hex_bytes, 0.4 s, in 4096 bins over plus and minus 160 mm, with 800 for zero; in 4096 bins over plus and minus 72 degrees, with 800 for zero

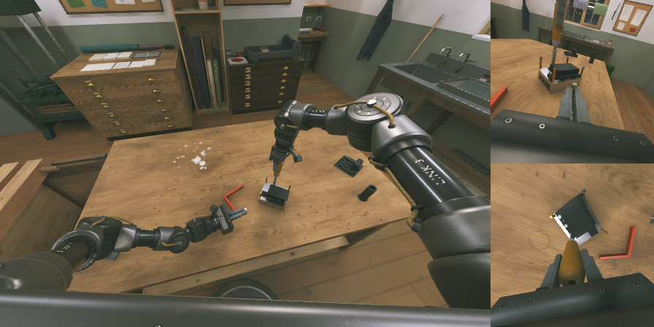R 155 586 499, -1 100 1, -69 0 -72, 34. L -8 695 328, 88 15 44, 45 -1 -89, 4. Base. Camera 801, 0 75 66, 100 0 0

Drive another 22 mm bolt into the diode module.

80080E7A6800800800FFF800800800800800800FFF800800800
